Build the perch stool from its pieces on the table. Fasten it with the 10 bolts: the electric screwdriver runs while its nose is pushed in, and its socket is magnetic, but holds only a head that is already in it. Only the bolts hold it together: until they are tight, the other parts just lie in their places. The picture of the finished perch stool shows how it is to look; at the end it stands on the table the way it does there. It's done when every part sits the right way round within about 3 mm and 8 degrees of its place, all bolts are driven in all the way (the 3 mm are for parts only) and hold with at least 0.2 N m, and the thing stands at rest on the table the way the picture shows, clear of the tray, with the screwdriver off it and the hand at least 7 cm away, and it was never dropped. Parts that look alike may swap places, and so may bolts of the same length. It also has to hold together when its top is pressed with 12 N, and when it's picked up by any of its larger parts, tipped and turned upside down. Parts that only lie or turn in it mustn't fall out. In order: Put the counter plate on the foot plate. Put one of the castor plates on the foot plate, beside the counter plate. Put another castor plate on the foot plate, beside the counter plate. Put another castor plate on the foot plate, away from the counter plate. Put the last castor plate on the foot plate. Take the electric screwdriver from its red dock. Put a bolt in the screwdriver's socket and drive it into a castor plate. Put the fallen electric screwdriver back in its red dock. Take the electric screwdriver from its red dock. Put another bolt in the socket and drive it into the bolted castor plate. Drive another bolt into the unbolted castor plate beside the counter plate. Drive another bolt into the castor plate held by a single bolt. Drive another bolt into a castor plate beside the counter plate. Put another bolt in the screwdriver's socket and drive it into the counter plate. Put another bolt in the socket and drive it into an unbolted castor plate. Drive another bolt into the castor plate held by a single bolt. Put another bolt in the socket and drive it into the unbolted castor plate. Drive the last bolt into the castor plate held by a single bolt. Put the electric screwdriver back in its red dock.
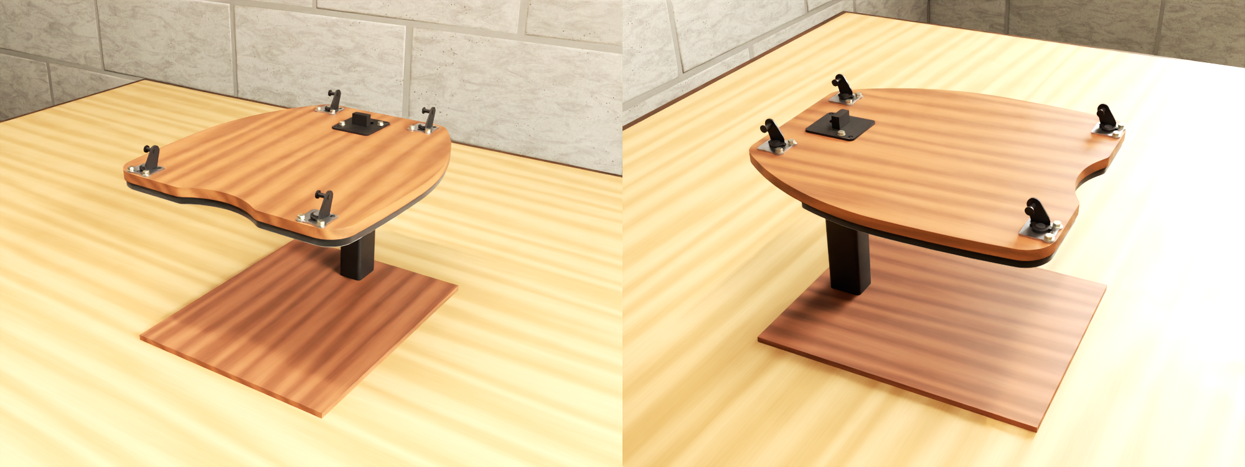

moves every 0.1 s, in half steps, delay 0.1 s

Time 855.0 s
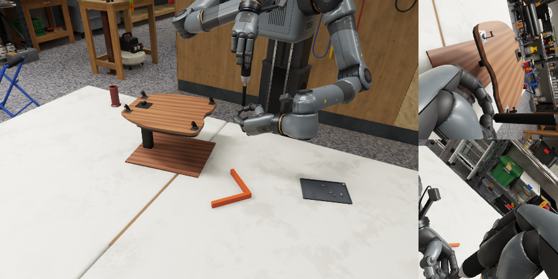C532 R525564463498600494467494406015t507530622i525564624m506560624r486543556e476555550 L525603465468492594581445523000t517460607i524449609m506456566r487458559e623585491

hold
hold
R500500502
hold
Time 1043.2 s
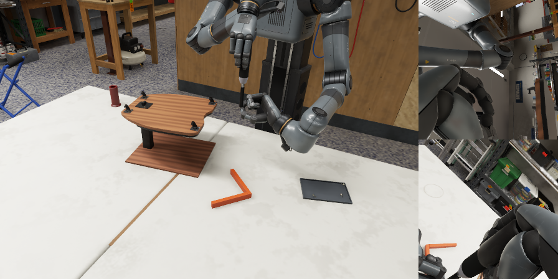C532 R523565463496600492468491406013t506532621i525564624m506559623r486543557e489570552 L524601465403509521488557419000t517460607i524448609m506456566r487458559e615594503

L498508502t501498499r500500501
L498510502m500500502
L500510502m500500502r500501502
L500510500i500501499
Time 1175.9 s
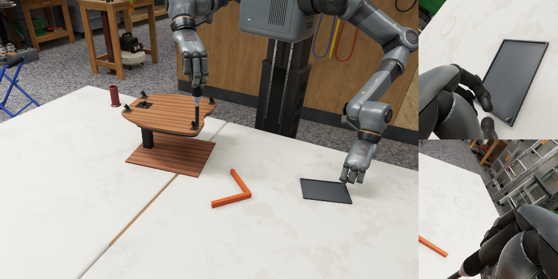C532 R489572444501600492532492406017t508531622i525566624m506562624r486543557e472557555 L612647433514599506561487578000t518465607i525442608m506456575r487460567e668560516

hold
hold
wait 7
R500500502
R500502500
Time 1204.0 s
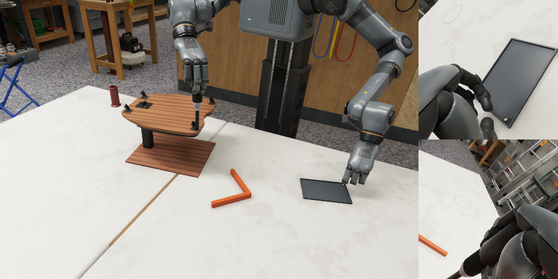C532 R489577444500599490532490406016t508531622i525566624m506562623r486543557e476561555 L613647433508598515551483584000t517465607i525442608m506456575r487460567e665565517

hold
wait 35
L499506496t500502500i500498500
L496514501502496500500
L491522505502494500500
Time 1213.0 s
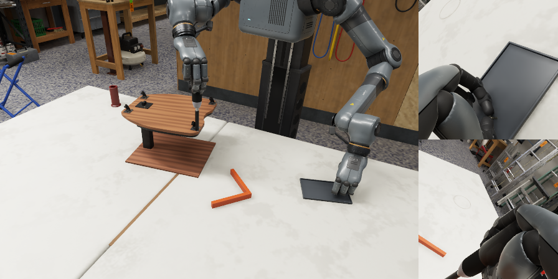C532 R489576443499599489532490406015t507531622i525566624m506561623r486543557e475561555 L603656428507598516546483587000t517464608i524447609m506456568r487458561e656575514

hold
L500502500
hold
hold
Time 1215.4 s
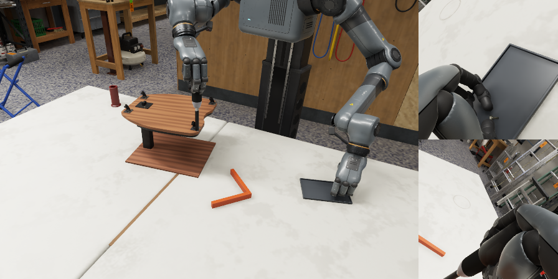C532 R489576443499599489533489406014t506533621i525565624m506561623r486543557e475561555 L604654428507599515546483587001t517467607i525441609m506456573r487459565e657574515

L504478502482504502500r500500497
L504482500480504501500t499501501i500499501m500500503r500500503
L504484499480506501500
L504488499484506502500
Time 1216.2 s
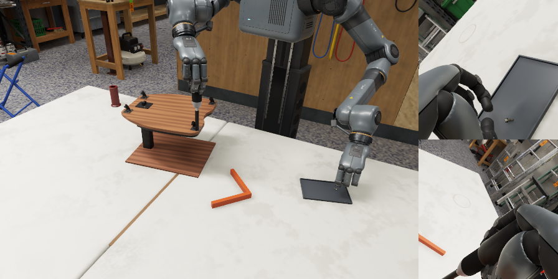C532 R489576443499599489532490406014t509532622i525566624m506560623r486543557e475561555 L605647428505600494551502586000t517466608i525442609m506456575r487459567e660574524

hold
hold
hold
hold
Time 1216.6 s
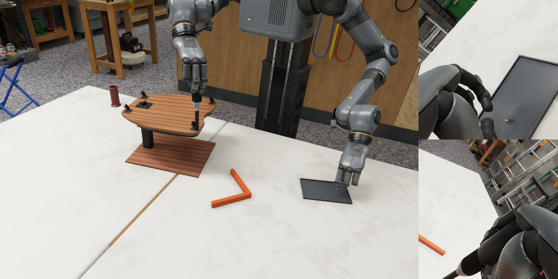C532 R489576443499599489532490406014t509532622i525566624m506560623r486543557e475561555 L605647428505600494551503586000t517466608i525442609m506456575r487459567e659574524

hold
hold
hold
hold
Rm500489495
hold
hold
hold
hold
Rt512533486
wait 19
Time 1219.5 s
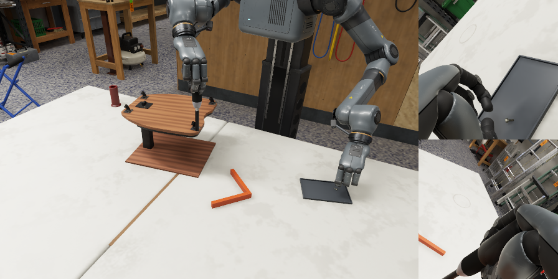C532 R489576443499599489532490406014t508532622i525566624m506560623r486543557e475561555 L605647428505600494551503586000t517466608i525442609m506456575r487459567e659574524

hold
Rt511532486
hold
hold
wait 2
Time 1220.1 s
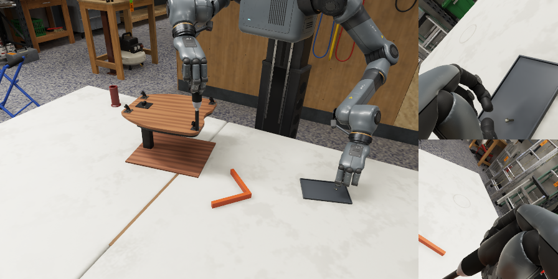C532 R489576443499599489532490406014t508532622i525566624m506560623r486543557e475561555 L605647427505600494551503586000t517466608i525442609m506456575r487459567e660574524

hold
hold
hold
hold
hold
hold
hold
hold
hold
Ri499484495
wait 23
Rt512532486
R502512500
R502518500
R502522500
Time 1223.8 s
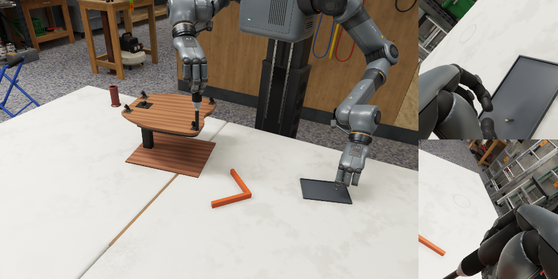C532 R489577443499599489532490406014t508532622i525566624m506560623r486543557e475561555 L605647428505600494551503586000t517466608i525442609m506456575r487459567e659574524

R502524500m500490495
R502528500
R502530498
R500532498i499486495m500488494
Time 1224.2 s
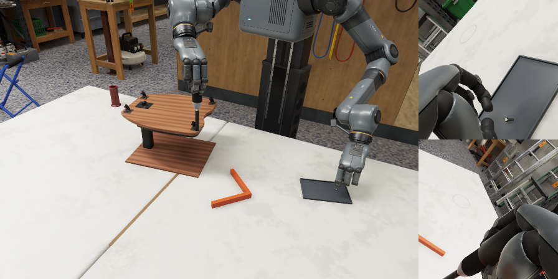C532 R489577444498599488532489406014t508532622i525566624m506560623r486543557e476561555 L605647428505600494551503586000t517466608i525442609m506456575r487459567e659574524

R500534498
hold
hold
R500536498
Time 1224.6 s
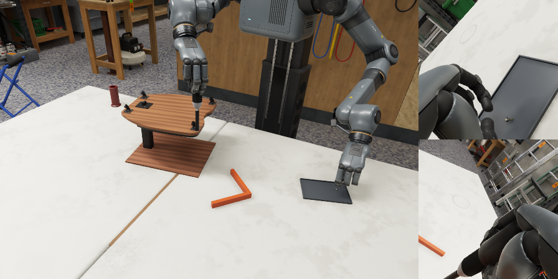C532 R489577444498599488532489406014t507532622i525566624m506560623r486543557e476561555 L605647428505600494551503586000t517466608i525442609m506456575r487459567e659574524

hold
hold
hold
hold
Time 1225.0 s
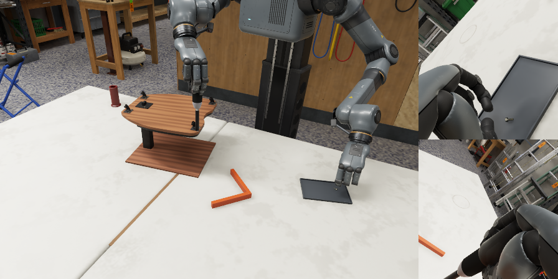C532 R489577444498599488532489406014t507532621i525566623m506560623r486543557e476562555 L605647428505600494551503586000t517466608i525442609m506456575r487459567e659574524

hold
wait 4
R500538498t507517495i499493498m500494497
Rt500499500i500499500m500499500
R498536498i500501500m500501500
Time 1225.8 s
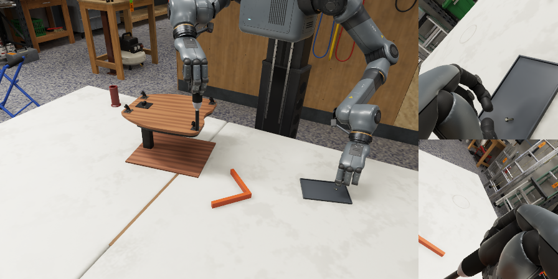C532 R489577444498599488532489406015t507532621i525566624m506560623r486543557e476562555 L605647428505600494551503586000t517466608i525442609m506456575r487459567e659574524

Rt500499500i500502500m500502500 L499504496
Rt501499500i500503500m500503500
Rt501499500i500503500m500503500
R496536501506500497500t502499500i500503500m500502500
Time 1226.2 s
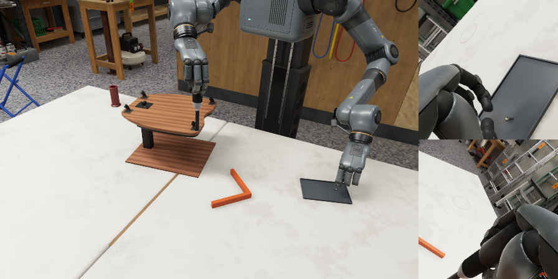C532 R490577443500599487532488406020t505528622i525568624m506563623r486543557e476562555 L605647428505600494551503586000t517466608i525442609m506456575r487459567e660574524

R496536501506500497500
R496534500507500495500
R496534500507500493500i500501500
R496534501507500495500t502501500
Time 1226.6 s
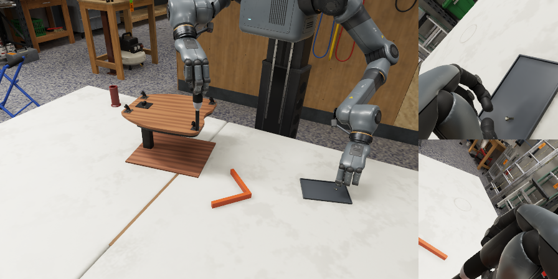C532 R490577443503599489532488406024t506527621i526570624m506564623r486543557e476562555 L605647428505600494551503586000t517466608i525442609m506456575r487459567e660574524

Rt512501502i500503501m500502501r500497510
Rt512511499i500497500m500497500r500498509
R496536500t512525494i499490498m500491497r500499505
Rt509538485i499482495m500484493r500501498
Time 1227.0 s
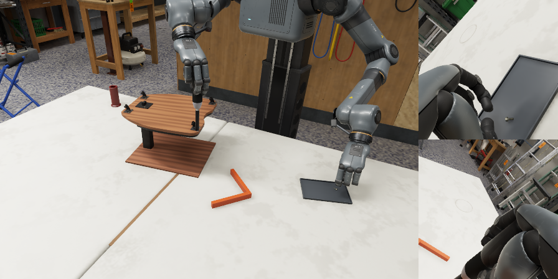C532 R490577444504599489532488406026t512525623i526571624m506564624r487540565e476562555 L605647428505600494551503586000t517466608i525442609m506456575r487459567e659574524

hold
Rt508538484i499487497m500484493r500500497
Rr500500497
hold
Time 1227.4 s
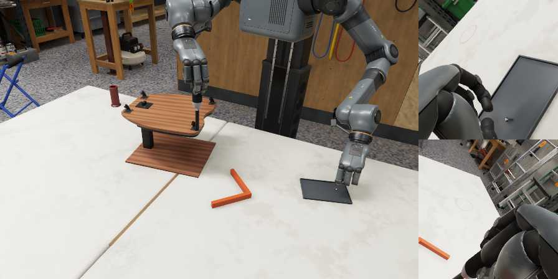C532 R490577444504599490532489406020t512527623i525565623m506563623r487541561e476561555 L605647428505600494551503586000t517466608i525442609m506456575r487459567e659574524

Ri499488496r500501497
hold
Rr500501498
Rr500501498
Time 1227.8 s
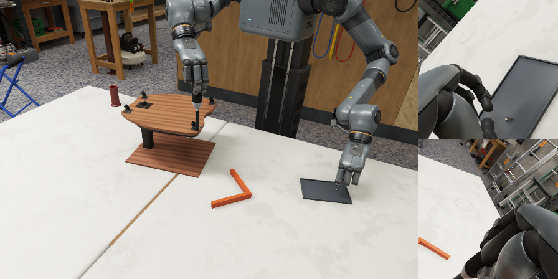C532 R490577444504599490532489406020t512527623i525564623m506563624r487542558e476561555 L605647428505600494551503586000t517466608i525442609m506456575r487459567e659574524

Re514518504
hold
hold
hold
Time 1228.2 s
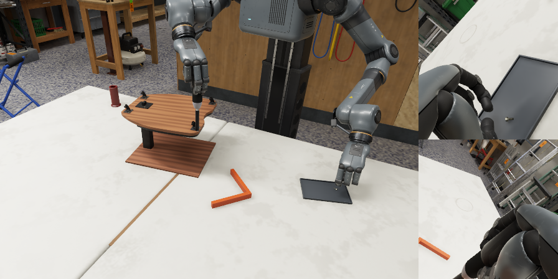C532 R490577444504599490532489406020t512527623i525564623m506563624r486543556e477562555 L605647428505600494551503586000t517466608i525442609m506456575r487459567e659574524

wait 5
R496520498 L494514499502504500500
R496502498 L490524501502510500500
R499482496 L488528502500516500500
R500468498 L491528507500518500500
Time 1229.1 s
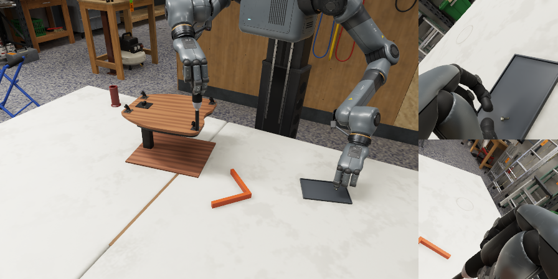C532 R490576444504600491532490406020t512528623i525565623m506563624r486543556e477561554 L604650428504600494556502583000t517466608i525442609m506456575r487459567e660573522

R502452500 L497522506500518500500
R502448502 L501516504500514500500
R502458502500496500500 L500508502
R506470503500490500500 L500504500
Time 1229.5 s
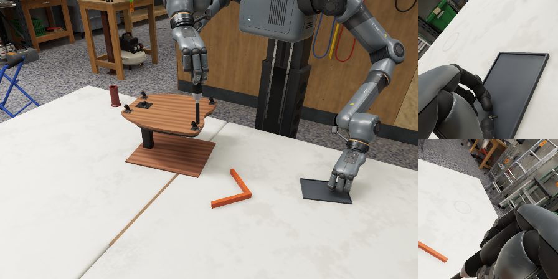C532 R490567443504600491532490406020t513528623i525565624m506564624r486543556e476557552 L603655429504600494565502576000t517466608i525442609m506456575r487459567e661571519

R513476508498480500500
R522480515498470500500 L500500500
R532482518498466500500
R540486521500466500500
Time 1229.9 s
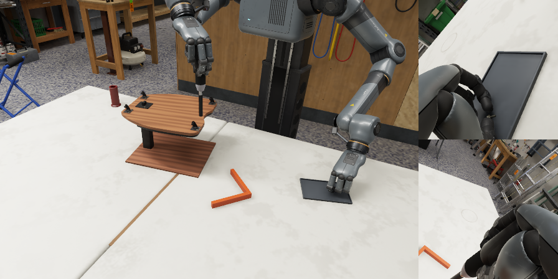C532 R494562446506599491549490413020t513528623i525565624m506564624r486543556e475555551 L603655429504600494565502576000t517466608i525442609m506456575r487459567e661571519

R547488524500466500500t507537484
R551490527498466500500e496494501
R551492530498466500500e485488504
R550490532500466500500
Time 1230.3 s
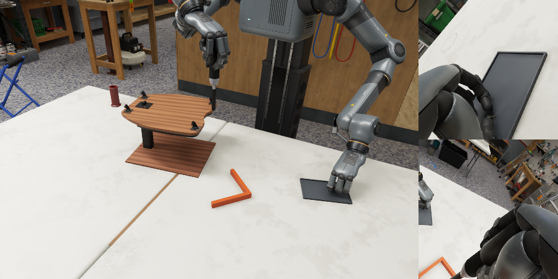C532 R504560451508599492570489429020t513528623i525565624m506564624r486543556e474553551 L603655429504600494565502576000t517466608i525442609m506456575r487459567e661571519

R549490530500466500500
R549490528498466500500
R545492524500468500500
R539494523500468500500e501484490
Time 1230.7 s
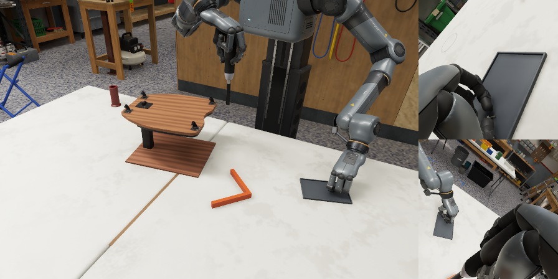C532 R515559458509599493586489449020t513528623i525566624m506564624r486543556e476552549 L603655429504600494565502576000t517466608i525442609m506456575r487459567e661571519

R536496521500466500500t507536484e495476493
R530500518498466500500
R525506513498466500500e501480488
R521512511500466500500e499472488
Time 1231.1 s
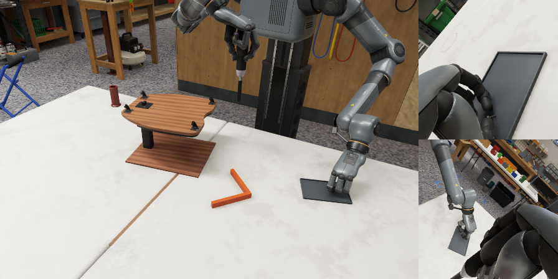C532 R523559462511599495596488473020t512528623i525566624m506564624r486543556e476548547 L603655429504600494565502576000t517466608i525442609m506456575r487459567e661571519

R511514507500474500500m500483492
R503514504500482500500
R500510502500490500500t506536484
hold
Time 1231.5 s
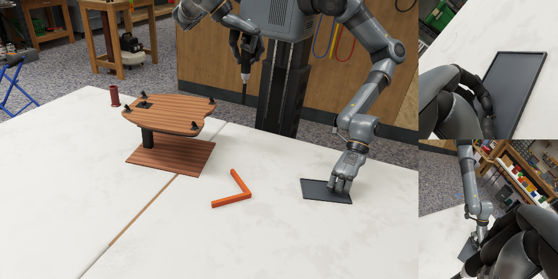C532 R525562464511599497599489491020t512528623i525565624m506564624r486543556e477546545 L603655429504600494565502576000t517466608i525442609m506456575r487459567e661571519

hold
R500498502500500500500
hold
hold
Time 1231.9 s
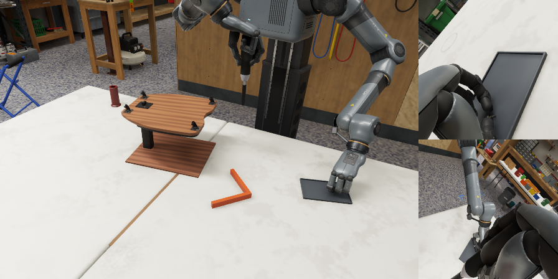C532 R525562464511599497599488492020t512528623i525565624m506564624r486543556e477546545 L603655429504600494565502576000t517466608i525442609m506456575r487459567e661571519

L500502502
hold
L500502500
L500504500
L498504500
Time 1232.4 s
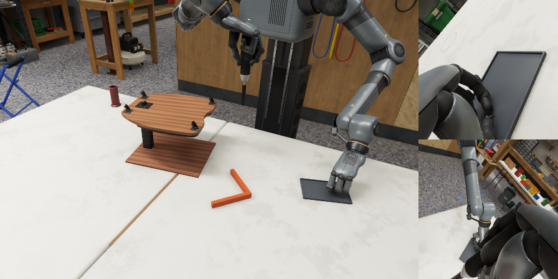C532 R525562464511599497599488492020t512528623i525565624m506564624r486543556e477546545 L603656429504600494565502576000t517466608i525442609m506456575r487459567e661571519

L500500500
Lt501500500
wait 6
Li500501500
Lt500495500i500505500
hold
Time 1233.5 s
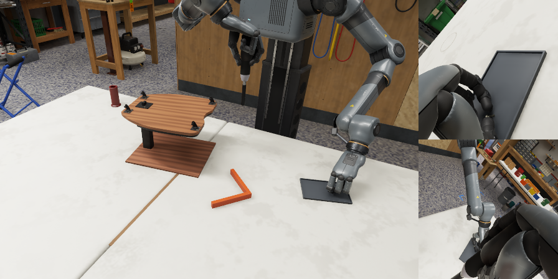C532 R525562464511599497599488492020t512528623i525565624m506564624r486543556e477546545 L603656429504600494565502576000t518465607i525442609m506456575r487459567e661571518

Li500505500
Lt500497500i500504500
L500500502t500500499i500502499m500500499r500500499
Lt500499499i500502499m500500498r500500498
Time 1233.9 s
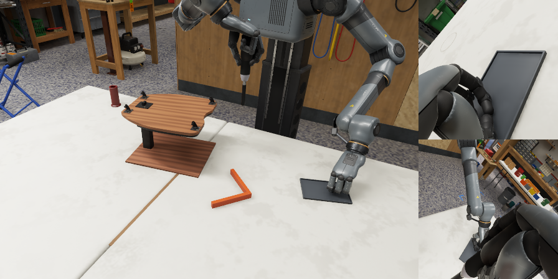C532 R525562464511599497599488492020t512528623i525565624m506564624r486543556e477546545 L603656429504600494565502576000t518461608i524448609m506456575r487459567e661571519

Lt500499499m500500497r500500497
L500498500t500497499i500503499m500500497r500500497
Li500503498m500500497r500500497
L500496500m500500497r500500497
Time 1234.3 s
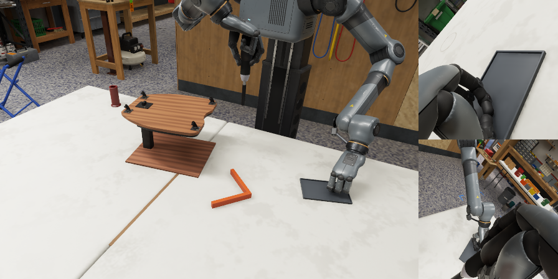C532 R525562464511599497599488492020t512528623i525565624m506564624r486543556e477546545 L603656429504600494565502576000t517461607i524448609m506456571r487459564e661571519

L500492500t501497499i500503498m500500497r500500497
L500488500m500500497
L500486502r500499498
L500486502
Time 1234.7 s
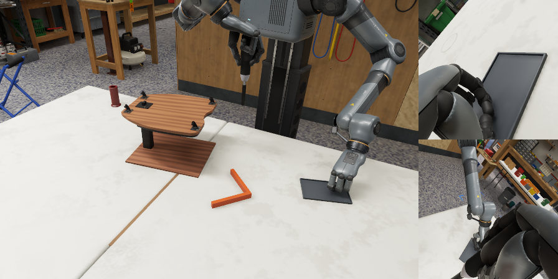C532 R525562464511599497599488492020t512528623i525565624m506564624r486543556e477546545 L603654429504600494565502576000t517460607i524448609m506456568r487459560e662570519

L500484502m500500499
L502486502
hold
L500498500
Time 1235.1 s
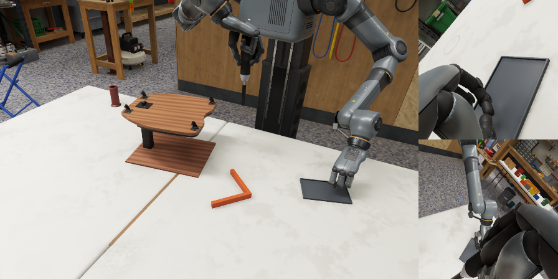C532 R525562464511599497599488492020t512528623i525565624m506564624r486543556e477546545 L603651429504600494565502576000t517460607i524448609m506456567r487458559e663569519

hold
hold
Rm500482491
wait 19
Lt502497499
hold
hold
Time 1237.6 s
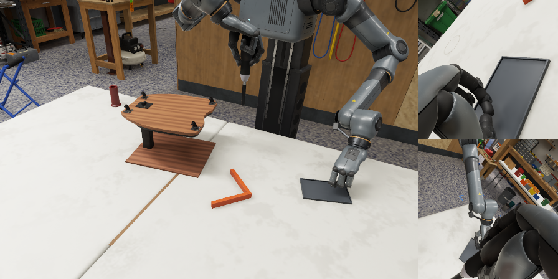C532 R525562464511599497599488492020t512528623i525565624m506564624r486543556e477546545 L603651429504600494565502576000t517460607i524448609m506456567r487458559e663569519

hold
Rt508536485
hold
hold
hold
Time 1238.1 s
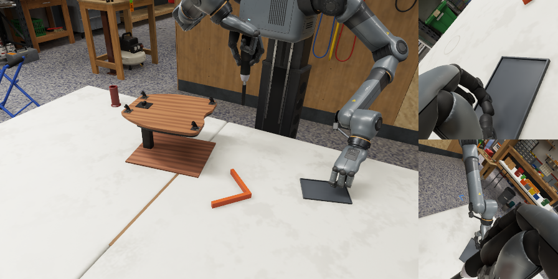C532 R525562464511599497599488492020t512528623i525565624m506564624r486543556e477546545 L603651429504600494565502576000t517460607i524448609m506456567r487458559e663569519

hold
Rt507536485 Li500504498
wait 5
Le488518517
Rt506536485 L500498500e474540533
Le465550540
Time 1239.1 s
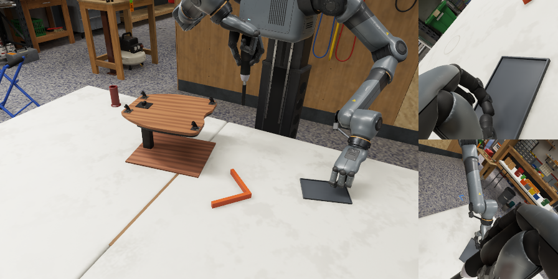C532 R525562464511599497599489492020t512528623i525565624m506564624r486543556e477546545 L603651429504600494565502576000t517460607i524449609m506456567r487458559e660573522

Le457550539
Le451548536
Le445548535
Le437548533
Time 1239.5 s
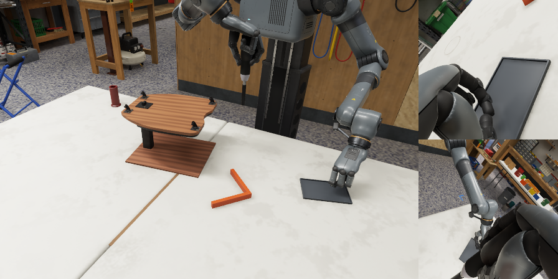C532 R525562464511599497599489492020t511528623i525565624m506564624r486543556e477546545 L603651429503600494565503576000t517460607i524449609m506456567r487458559e649584531

Le434544528
Le441534521
hold
hold
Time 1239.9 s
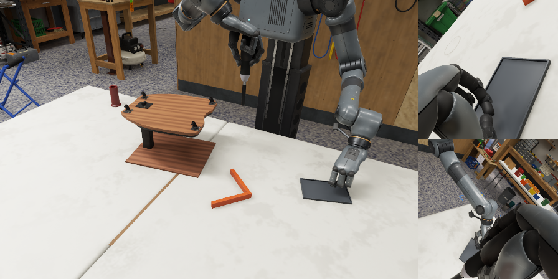C532 R525562464511599497599488492020t511528623i525565624m506564624r486543556e477546545 L602651429503600494565503576000t517460607i524449609m506456567r487458559e638591535

hold
hold
hold
hold
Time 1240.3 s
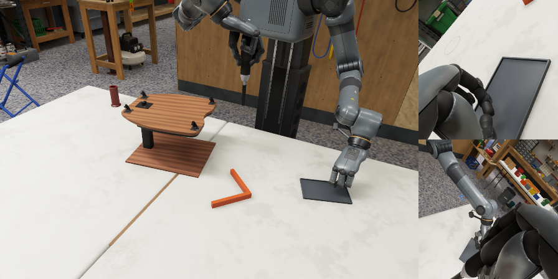C532 R525562464511599497599488492020t511528623i525565624m506564624r486543556e477546545 L603651429504600494565502576000t517460607i524449609m506456567r487458559e638591535

hold
L500500502500502500500
L498494504496506503500
L491486505491510509500
L483480506486518512500
